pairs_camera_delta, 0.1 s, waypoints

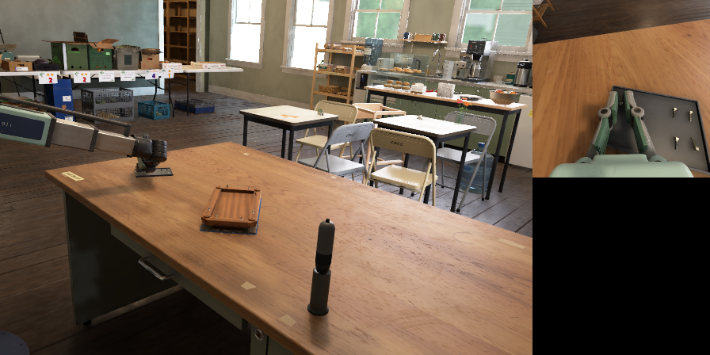R -516 -39 1834, -50 26 83, 83 -13 54, 11. Base. Camera 578, 6 -95 -31

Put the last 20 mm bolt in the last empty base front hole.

position x=+0 y=+1 z=+0 rotation rx=-0.1 ry=+0.0 rz=+0.0 grip=-11 | base forward=+0 left=+0 turn_left=+0.0
